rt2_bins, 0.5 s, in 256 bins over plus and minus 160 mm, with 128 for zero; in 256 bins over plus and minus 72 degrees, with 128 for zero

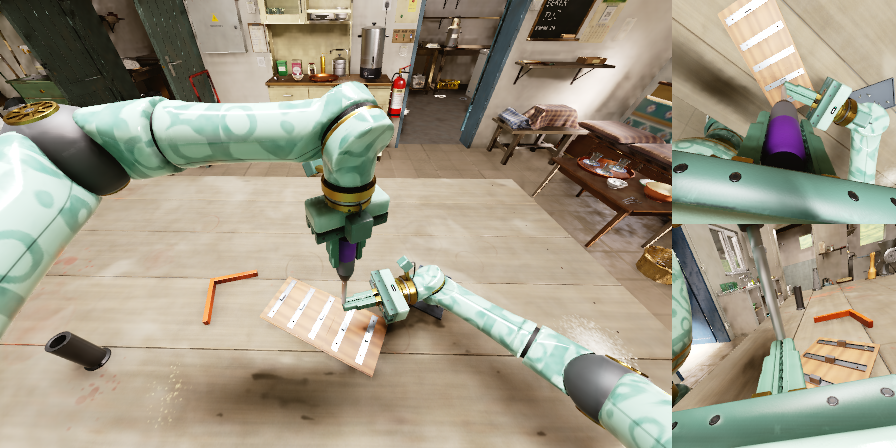R 409 -18 870, -27 96 0, 96 27 0, 1. L 408 -8 1044, -1 0 -100, 43 -90 0, 33. Base. Camera 163 2 1345, 73 2 -68, 2 -100 0

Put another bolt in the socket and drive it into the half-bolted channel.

0 129 128 128 128 128 128 235 128 128 128 128 128 128 201 128 128 128
